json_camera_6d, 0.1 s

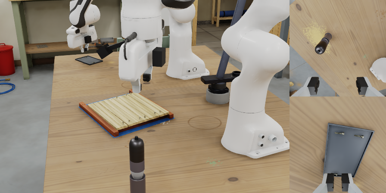R -348 -272 2025, 8 90 42, 59 -38 71, 12. L -6 -36 825, 2 92 40, 31 -38 87, 60. Camera 625, -2 -92 -40
{"right": {"position": [-0.348, -0.272, 2.025], "rotation": [-0.804, -0.187, 0.564, 0.588, -0.384, 0.712], "gripper": 0.012}, "left": {"position": [-0.006, -0.036, 0.825], "rotation": [-0.949, -0.111, 0.294, 0.314, -0.382, 0.869], "gripper": 0.060}}

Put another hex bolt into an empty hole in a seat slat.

{"right": {"position": [-0.355, -0.273, 2.035], "rotation": [-0.614, -0.255, 0.747, 0.789, -0.176, 0.589], "gripper": 0.012}, "left": {"position": [-0.006, -0.036, 0.825], "rotation": [-0.949, -0.111, 0.294, 0.314, -0.381, 0.870], "gripper": 0.060}}
